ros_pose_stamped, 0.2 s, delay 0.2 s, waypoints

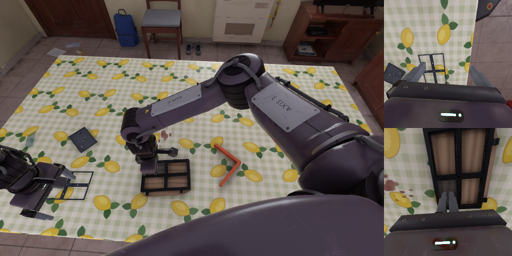R 441 15 31, 5 -2 -100, -96 29 -5, 5. L 402 300 130, 0 0 -100, -87 50 0, 110. Base. Head -20 55. Camera 124 -23 707, 54 -20 -82, -34 -94 0
right_pose: {position: {x: 0.4412, y: 0.0151, z: 0.0306}, orientation: {x: -0.597, y: 0.802, z: -0.021, w: 0.014}}
right_gripper: {position: 0.0047}
left_pose: {position: {x: 0.4019, y: 0.2995, z: 0.1304}, orientation: {x: -0.500, y: 0.866, z: 0.002, w: 0.000}}
left_gripper: {position: 0.1100}
base: {forward: 0.0000, left: 0.0000, turn_left: 0.000}
head: {pan: -0.351, tilt: 0.960}

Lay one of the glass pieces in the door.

right_pose: {position: {x: 0.4405, y: 0.0155, z: 0.0276}, orientation: {x: -0.597, y: 0.802, z: 0.001, w: 0.002}}
right_gripper: {position: 0.0043}
left_pose: {position: {x: 0.4021, y: 0.2994, z: 0.1303}, orientation: {x: -0.498, y: 0.867, z: 0.002, w: -0.002}}
base: {forward: 0.0000, left: -0.0003, turn_left: 0.000}
head: {pan: -0.338, tilt: 0.960}
